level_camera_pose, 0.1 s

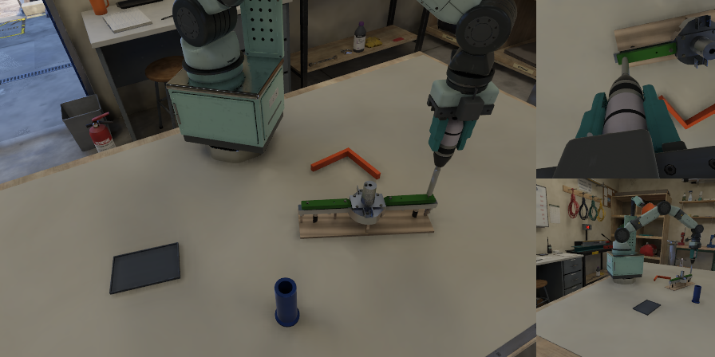R 315 443 556, 0 100 0, -100 0 0, 37. Camera 670, -5 68 73, 100 7 0
R579611389500600500400500500037

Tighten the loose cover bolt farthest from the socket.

R579612389500600500400500500027
